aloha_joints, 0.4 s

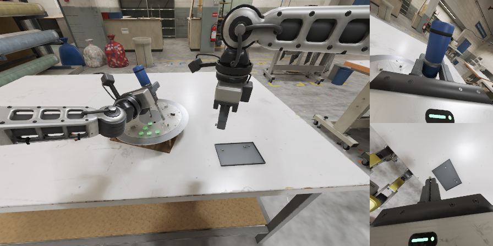R joints 115 36 -101 104 -69 89 -2, 415 -122 168, 0 0 -100, 93 -37 0, 2. L joints 91 39 -107 107 -18 -49 -48, 611 76 188, 94 -35 -1, -32 -88 36, 34. Torso joints 276. Base. Head -4 38. Camera 126 -6 402, 78 -6 -62, -7 -100 0
[1.589, 0.687, -1.863, 1.862, -0.311, -0.862, -0.842, 0.31, 2.007, 0.621, -1.760, 1.812, -1.211, 1.552, -0.034, 0.02, 0.276, 0.000, 0.000, 0.000, -0.072, 0.665]

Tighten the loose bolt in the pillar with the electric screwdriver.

[1.722, 0.568, -1.927, 1.898, -0.183, -0.967, -1.023, 0.00, 2.023, 0.619, -1.750, 1.800, -1.194, 1.570, -0.039, 0.00, 0.266, 0.000, 0.000, 0.000, -0.072, 0.665]
